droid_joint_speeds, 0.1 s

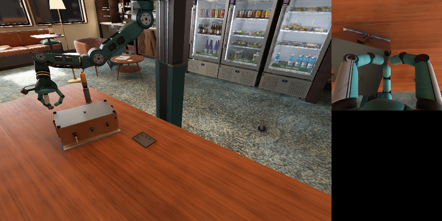R joints 5 51 50 39 -92 104, 647 17 156, 0 0 -100, -26 -97 0, 17, tips 0 -17 136, 15 8 136, -14 8 136. Torso joints 689. Base. Camera 618 1034 616, -49 -71 -50, -83 56 1

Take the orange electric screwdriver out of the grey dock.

[0.00, -0.01, 0.08, 0.00, -0.05, 0.04, 0.88, 0.000, 0.000, 0.000, 0.000, 0.000, 0.000, 0.000, 0.000, 0.000, 0.000, 0.000, 0.000, 0.00]
